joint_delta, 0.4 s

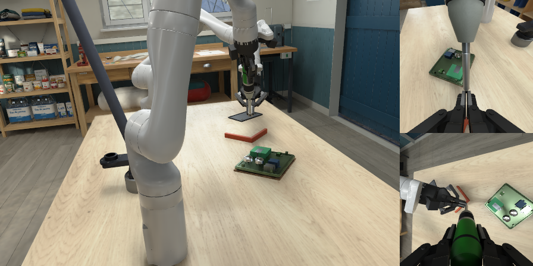R joints 30 18 -23 95 -2 42 -50, 387 109 1062, 17 44 -88, 4 -90 -44, 37. L joints -51 64 -73 104 19 58 88, 424 213 906, -24 -66 -71, -94 34 0, 2. Camera 71 -945 1265, 12 93 -34, 99 -16 -7

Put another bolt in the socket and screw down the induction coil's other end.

R500500500503500495500492 L501497495500495502498498
